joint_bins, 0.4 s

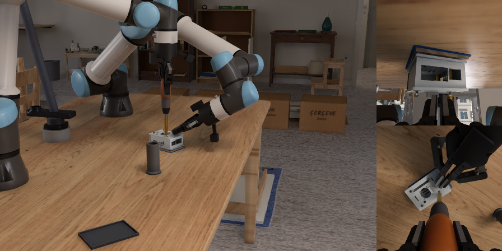R joints 33 8 100 108 90 2, 434 -21 219, -2 0 -100, 50 -86 -1, 34. L joints 25 52 60 54 71 12, 476 -7 73, -86 5 -51, -5 -100 0, 4. Camera 910 -1527 524, -25 93 -27, 97 26 0

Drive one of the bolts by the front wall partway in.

128 127 128 127 128 128 0 128 128 128 128 128 128 21
